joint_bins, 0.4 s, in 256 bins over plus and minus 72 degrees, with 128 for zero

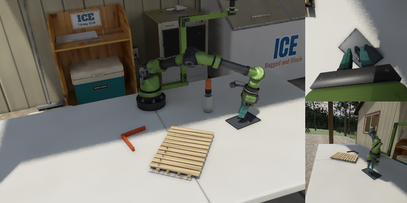R joints -29 62 41 58 -71 105 -34, 362 364 812, -10 -25 -96, -91 41 -1, 26. Camera 1477 -346 1622, -85 20 -49, 27 96 -8

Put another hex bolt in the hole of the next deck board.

106 140 118 102 116 142 83 71
